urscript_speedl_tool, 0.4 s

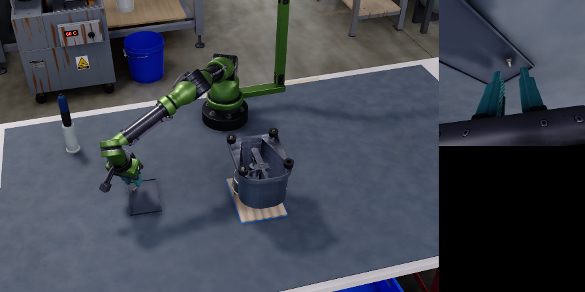R -286 1168 1307, 13 91 39, -95 0 32, 24. Camera 1209, -1 62 78, 100 2 0

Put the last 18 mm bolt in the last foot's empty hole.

speedl(in_tool([0.013, -0.001, 0.020, 0.06, 0.02, 0.09]), a=5)
rq_move(219)
